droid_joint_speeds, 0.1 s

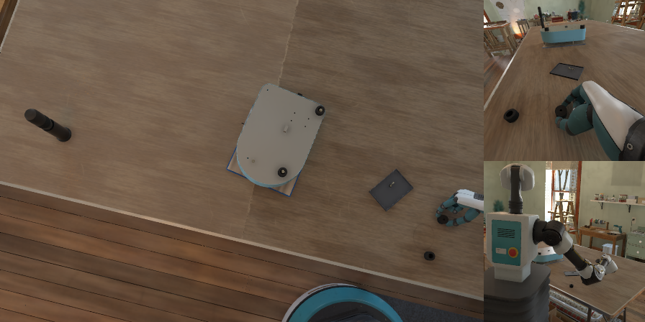R joints 25 35 69 83 -86 -27, 468 -317 14, -33 56 -76, 86 50 0, 12, tips 15 29 124, 16 66 125, 7 45 64, -10 42 57, -22 41 52. Torso joints 319. Base. Camera 577 288 1259, 18 -6 -98, -29 -96 0

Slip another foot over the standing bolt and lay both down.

[0.00, 0.00, 0.00, 0.00, 0.00, 0.00, 1.00, 0.000, 0.000, 0.000, 0.000, 0.000, 0.000, 0.000, 0.000, 0.000, 0.000, 0.000, 0.000, 0.000, 0.000, 0.000, 0.000, 0.000, 0.000, 0.00]
